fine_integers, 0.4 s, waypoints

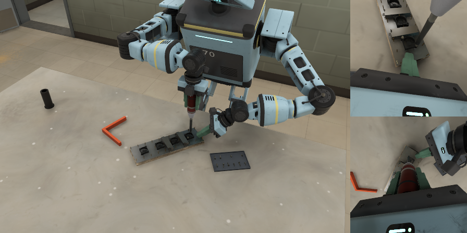R 444 14 178, 1 -1 -100, -2 100 -1, 37. L 443 57 30, 27 -70 -67, -94 -35 0, 0. Base. Camera 1352 357 921, -70 -32 -64, -42 91 0
44382,1383,17815,-247,31329,-103,3673,44345,5746,2963,20653,-14291,9275,0,0,0,0

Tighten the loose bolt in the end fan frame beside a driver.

47448,1533,18521,-248,31316,-79,2668,44271,5734,2472,20729,-14277,9177,0,-4,5,2
